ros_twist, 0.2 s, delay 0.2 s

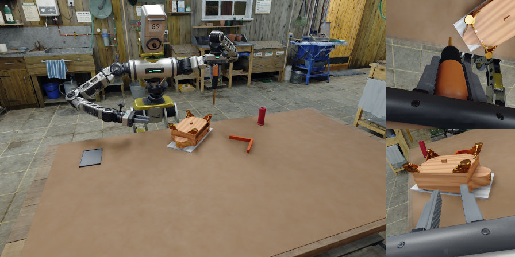R 400 -98 882, 26 95 -15, 96 -26 0, 30. L 358 306 1083, 0 0 -100, 0 -100 0, 33. Base. Camera 1610 -195 1407, -86 25 -44, 29 96 0

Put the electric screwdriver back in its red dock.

right_twist: {linear: {x: 0.000, y: 0.000, z: 0.000}, angular: {x: 0.00, y: 0.00, z: 0.00}}
right_gripper: {position: 0.030}
left_twist: {linear: {x: 0.033, y: 0.211, z: 0.004}, angular: {x: 0.00, y: 0.00, z: 0.00}}
left_gripper: {position: 0.000}
cmd_vel: {linear: {x: 0.000, y: 0.000}, angular: {z: 0.00}}
